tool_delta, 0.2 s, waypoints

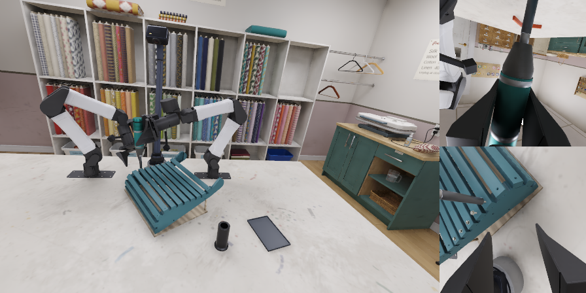R -362 454 831, 46 78 -42, -89 42 -20, 62. L -314 332 780, -80 27 -54, 56 -1 -83, 37. Camera 556, 4 37 93, 99 -11 0

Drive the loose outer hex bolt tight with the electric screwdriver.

R500500500500500500499 L500500500500500500490
